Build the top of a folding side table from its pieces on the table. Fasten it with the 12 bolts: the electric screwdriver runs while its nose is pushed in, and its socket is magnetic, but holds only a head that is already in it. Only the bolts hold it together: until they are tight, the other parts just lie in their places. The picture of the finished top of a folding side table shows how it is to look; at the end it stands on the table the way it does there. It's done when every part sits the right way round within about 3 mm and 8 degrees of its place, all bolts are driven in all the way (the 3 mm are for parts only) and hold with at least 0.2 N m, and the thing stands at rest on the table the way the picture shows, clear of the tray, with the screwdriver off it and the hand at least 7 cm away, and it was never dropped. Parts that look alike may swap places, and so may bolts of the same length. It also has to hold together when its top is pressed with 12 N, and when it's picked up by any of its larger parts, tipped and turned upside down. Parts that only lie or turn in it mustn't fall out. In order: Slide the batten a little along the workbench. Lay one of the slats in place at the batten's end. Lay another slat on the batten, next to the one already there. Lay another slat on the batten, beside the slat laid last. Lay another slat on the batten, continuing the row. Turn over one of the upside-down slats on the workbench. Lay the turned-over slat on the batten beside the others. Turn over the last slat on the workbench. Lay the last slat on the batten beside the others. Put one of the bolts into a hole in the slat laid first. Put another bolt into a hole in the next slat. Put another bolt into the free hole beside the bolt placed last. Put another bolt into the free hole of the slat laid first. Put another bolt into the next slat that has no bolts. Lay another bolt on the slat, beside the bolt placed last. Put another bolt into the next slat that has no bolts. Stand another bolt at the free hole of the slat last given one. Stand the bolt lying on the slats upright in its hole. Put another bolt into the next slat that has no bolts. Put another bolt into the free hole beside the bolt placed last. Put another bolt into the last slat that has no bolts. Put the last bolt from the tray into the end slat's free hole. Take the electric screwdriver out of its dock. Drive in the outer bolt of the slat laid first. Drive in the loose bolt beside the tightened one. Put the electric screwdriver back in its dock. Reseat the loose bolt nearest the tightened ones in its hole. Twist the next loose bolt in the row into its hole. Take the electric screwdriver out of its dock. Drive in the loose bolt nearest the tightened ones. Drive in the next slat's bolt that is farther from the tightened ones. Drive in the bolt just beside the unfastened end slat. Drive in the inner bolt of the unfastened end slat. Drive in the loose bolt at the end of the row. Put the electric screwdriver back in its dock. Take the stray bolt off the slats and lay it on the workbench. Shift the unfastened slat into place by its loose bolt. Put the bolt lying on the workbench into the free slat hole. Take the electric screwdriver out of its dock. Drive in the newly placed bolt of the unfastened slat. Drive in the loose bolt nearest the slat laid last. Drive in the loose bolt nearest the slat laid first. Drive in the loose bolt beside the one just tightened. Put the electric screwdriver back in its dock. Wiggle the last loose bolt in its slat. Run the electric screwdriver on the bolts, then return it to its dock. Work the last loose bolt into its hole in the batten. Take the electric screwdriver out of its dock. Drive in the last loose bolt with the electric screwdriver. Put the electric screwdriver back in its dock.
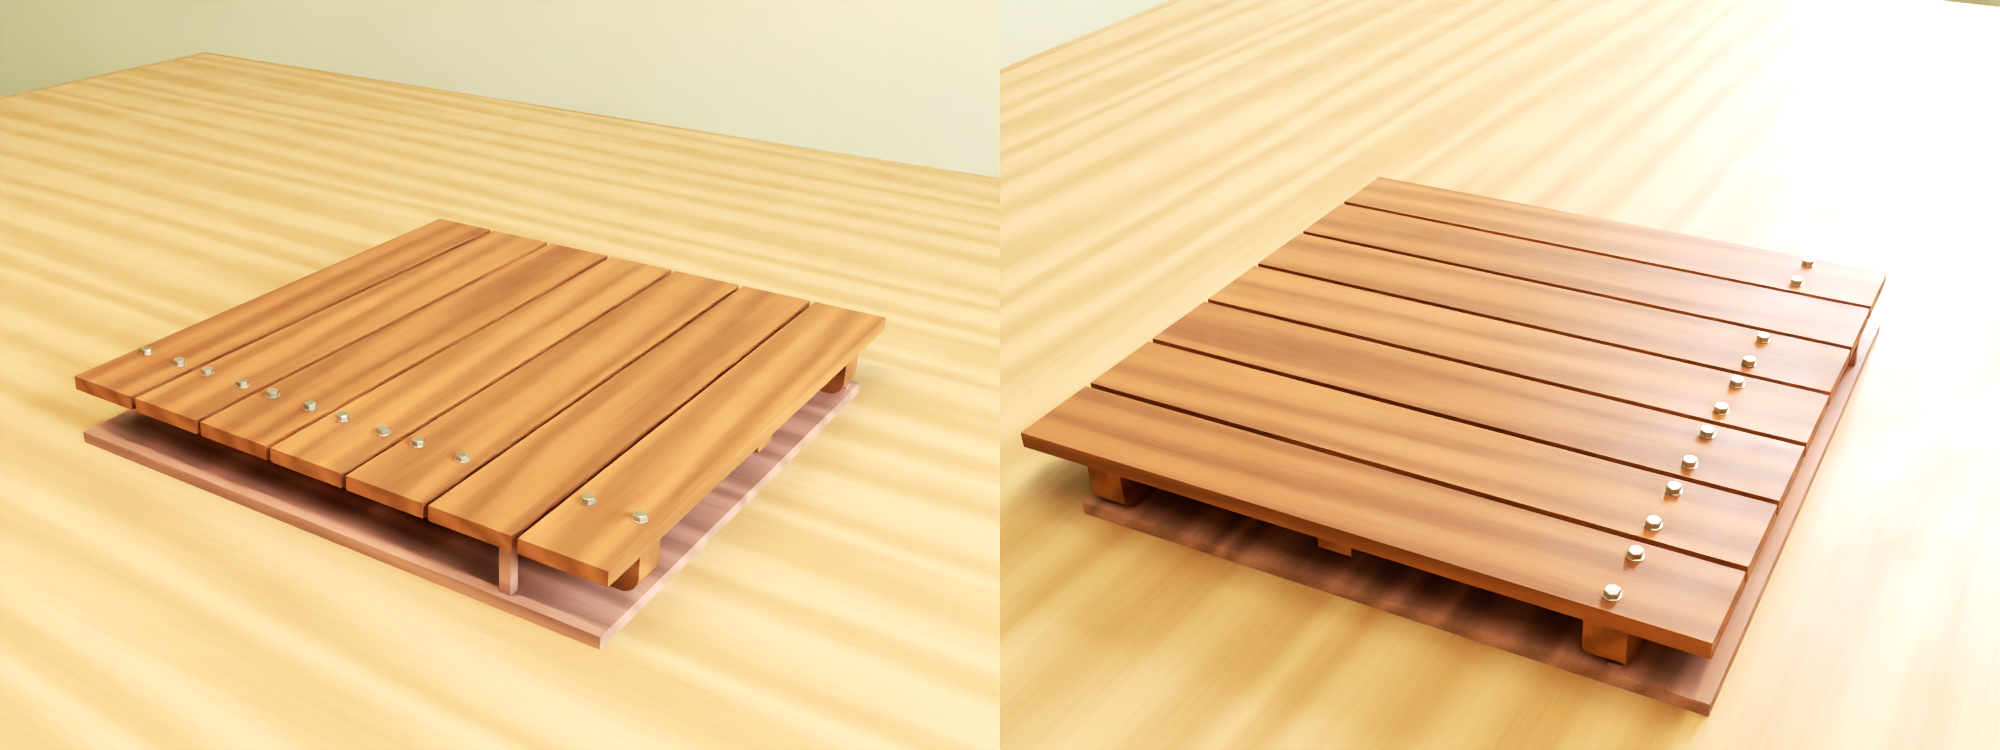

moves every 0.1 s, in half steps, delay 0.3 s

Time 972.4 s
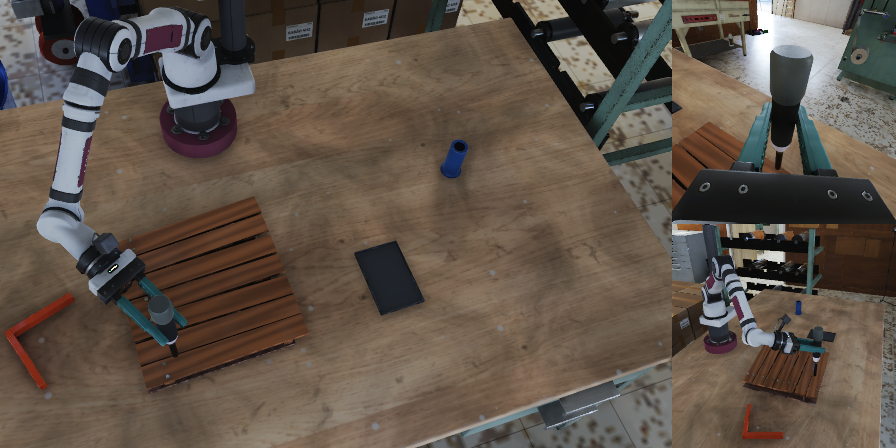C558 R465745348574529440437499422029

R606488522500478500500
R604490526500480500500
R605490530500480500500
R604490534500478498500
R602488536500478498500
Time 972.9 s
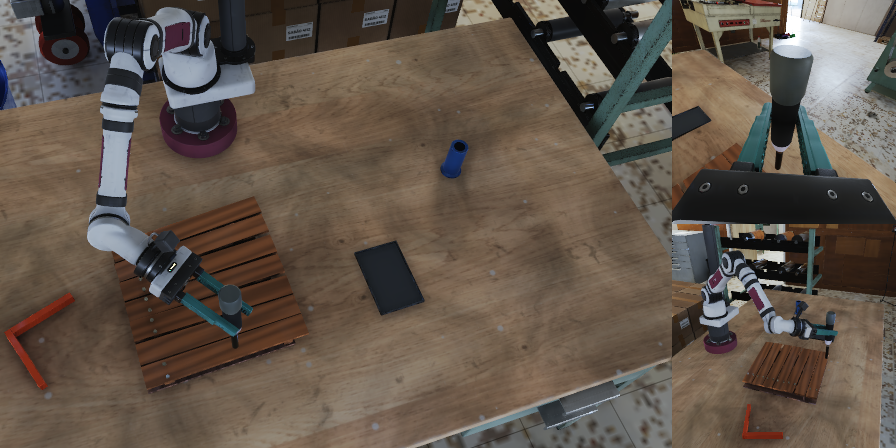C558 R492742353584529454452499412029

R599490541500480500500
R598490547500480500500
R594490550500478498500
R593490552500478500500
R592492557502480500500
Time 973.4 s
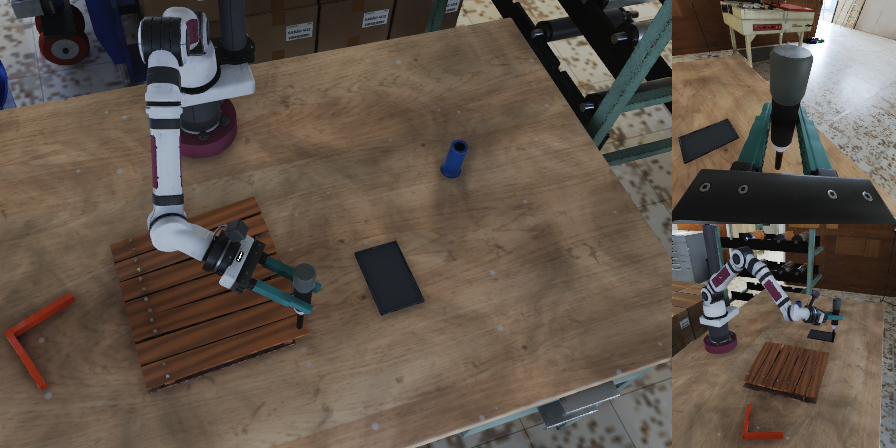C558 R520739364591529471470499405029

R590492561502480500500
R587492564500478498500
R585492568500478498500
R582494573500478500500
R579494575500480500500
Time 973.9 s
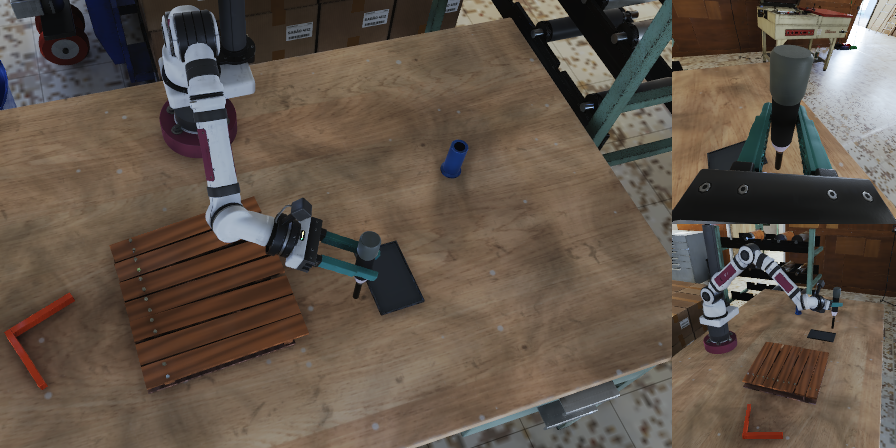C558 R545737380595529489489500401029

R575494578500480500500
R574496582500478500500
R570496583500478500500
R567496588500480498500
R563496590502480498500
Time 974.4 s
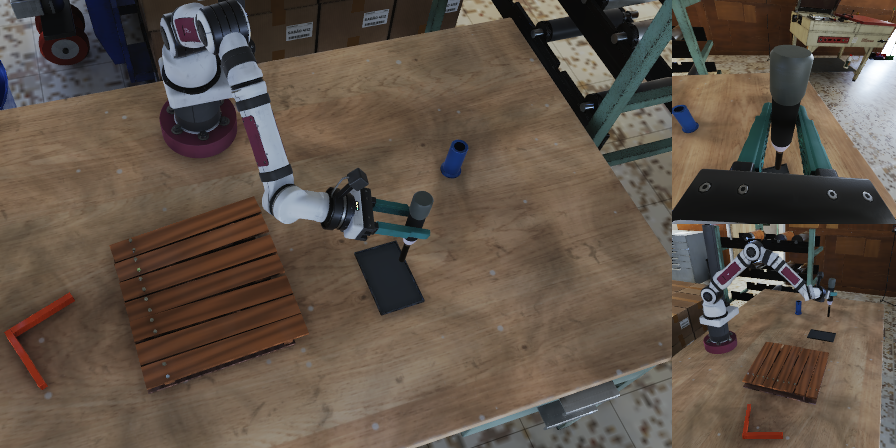C558 R566736401595529507508499400029

R559498591502478500500
R553498592500478500500
R550498595500480500500
R548498595500480500500
R544498598500478500500
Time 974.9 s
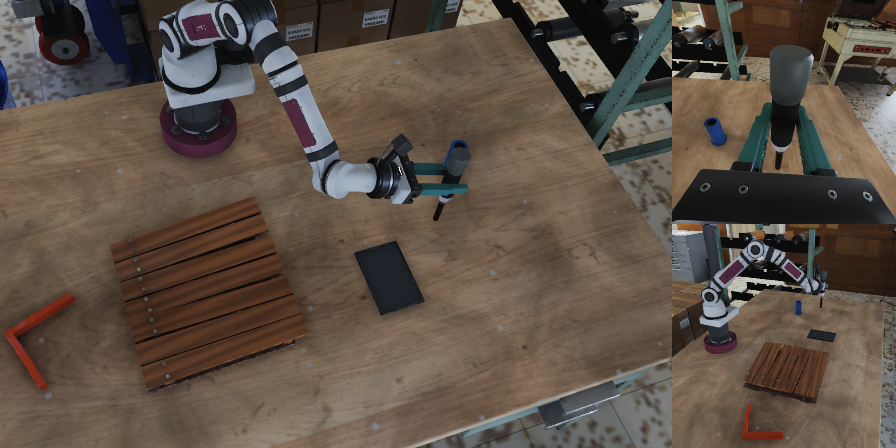C558 R582735426592529525527499404029

R540500598502478500500
R537502601502480500500
R533502602500480500500
R528504599500480500500
R522510589500482500500
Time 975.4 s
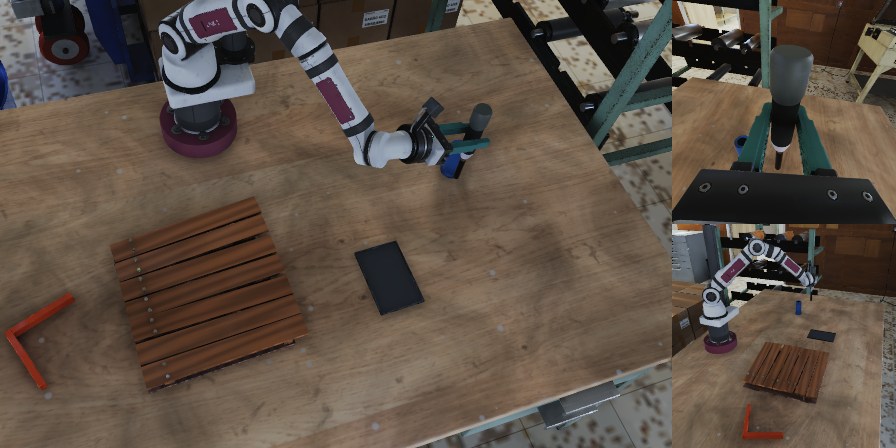C558 R594735453586529542544500410029

R516518574500486500500
R510528555500488500500
R506538535
R503546518502496500500
R499552508
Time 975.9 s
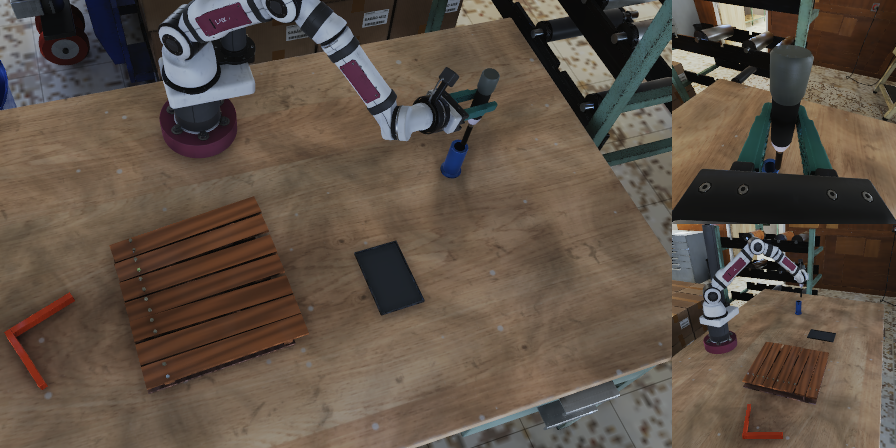C558 R599739475579529554557500418029

R498556502
R498556500
R498554500
R498548500498500500500
R498542500
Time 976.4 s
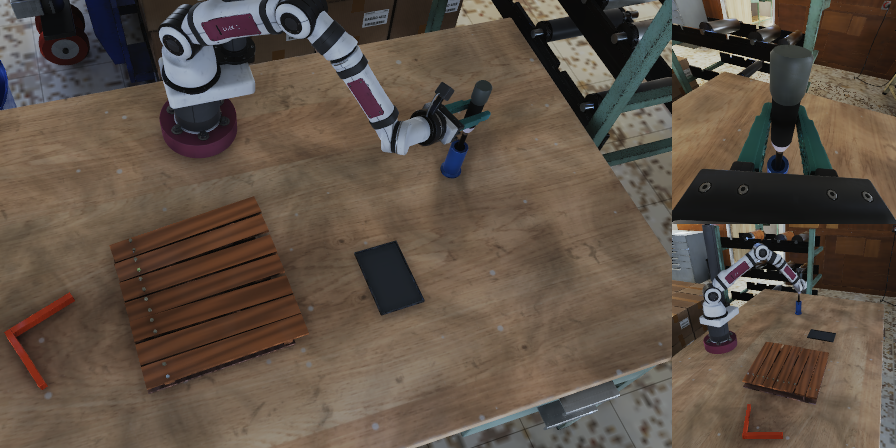C558 R599753477578529556558500419029

R498534500
R498526500
R500518500
R500512498
R500506498
